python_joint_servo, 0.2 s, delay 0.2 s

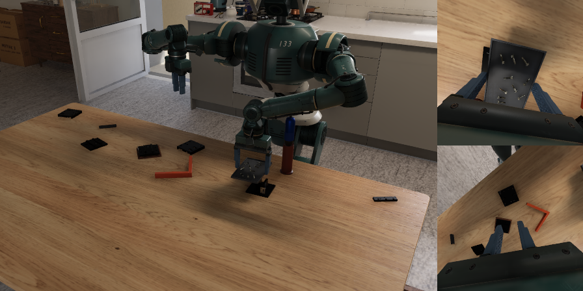R joints 83 69 -63 130 -78 107 -97, 328 -268 1022, 0 1 -100, 35 94 0, 32. L joints 89 30 -108 106 -96 73 84, 413 93 833, 0 0 -100, 12 -99 0, 96. Torso joints 370. Base. Camera 1548 664 1551, -76 -47 -45, -53 85 0
right.servo_j([1.447, 1.207, -1.098, 2.271, -1.364, 1.868, -1.701])
right.gripper.move(0.032)
left.servo_j([1.552, 0.519, -1.885, 1.846, -1.681, 1.266, 1.466])
left.gripper.move(0.096)
torso.move(0.370)
base.move(0.000, 0.000, 0.000)

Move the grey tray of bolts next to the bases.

right.servo_j([1.457, 1.205, -1.091, 2.269, -1.353, 1.877, -1.697])
left.servo_j([1.553, 0.249, -1.857, 1.760, -1.647, 1.294, 1.343])
left.gripper.move(0.086)
torso.move(0.365)
